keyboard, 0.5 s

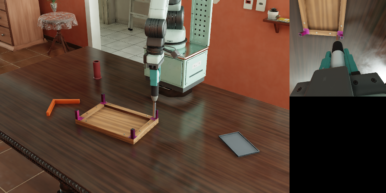R 40 601 1316, 0 100 0, 29 0 96, 33. Camera 815, 0 46 89, 100 0 0

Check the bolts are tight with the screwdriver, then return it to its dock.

> d1 f3 w1 x33
